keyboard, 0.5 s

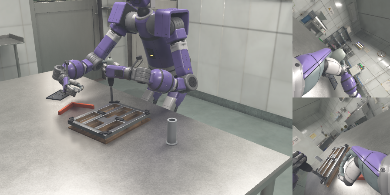R -331 546 1546, 92 30 -25, -28 7 -96, 0, tips 17 38 106, 20 51 108, 7 43 71, -10 41 63. L -209 414 1563, -52 -3 85, 85 4 52, 0, tips 35 -64 103, 20 -38 67, 6 -37 67, -9 -34 62. Base. Camera 636, 0 35 94, 100 1 0

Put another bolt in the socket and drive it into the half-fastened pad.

R> d35 r6 s26 k3 e8 l13 thumb 1 0 -1
